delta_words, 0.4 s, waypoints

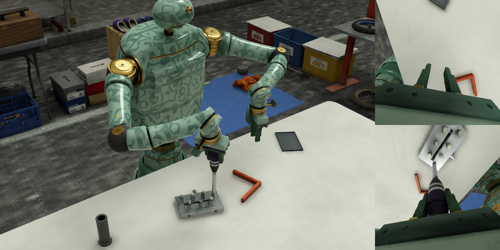R 89 931 1238, 15 94 29, -89 1 45, 37. L 274 1009 1493, 0 100 0, 30 0 -95, 32. Base. Camera 1132, -1 54 84, 100 1 0

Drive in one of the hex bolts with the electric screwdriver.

R down 3 away 3 tipaway 1 close 10 L right 0 B500500500
